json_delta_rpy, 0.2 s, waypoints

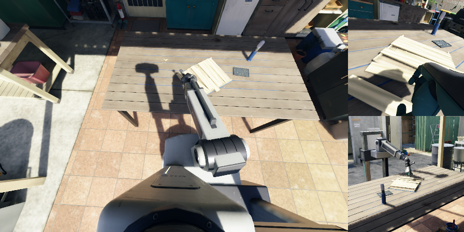R 670 64 37, 28 26 -93, 54 -84 -7, 24, tips 16 18 106, 16 78 105, 6 36 86, -8 32 78, -18 32 70. Base. Camera 10 173 884, 36 1 -93, 3 -100 0

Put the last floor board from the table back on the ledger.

{"arm": {"position": {"x": -9.0, "y": 12.6, "z": -10.1}, "rotation": {"roll": 0.2, "pitch": -0.2, "yaw": 0.1}, "grip": 0.25, "thumb": {"thumb_x": -0.1, "thumb_y": -0.3, "thumb_z": -0.3}, "index": {"index_x": -0.1, "index_y": -0.3, "index_z": -0.1}, "middle": {"middle_x": 0.1, "middle_y": -0.2, "middle_z": -0.4}, "ring": {"ring_x": 0.0, "ring_y": -0.4, "ring_z": -1.0}, "little": {"little_x": 0.2, "little_y": 0.2, "little_z": 0.1}}, "base": {"forward": 0.2, "left": 0.3, "turn_left": 0.0}}
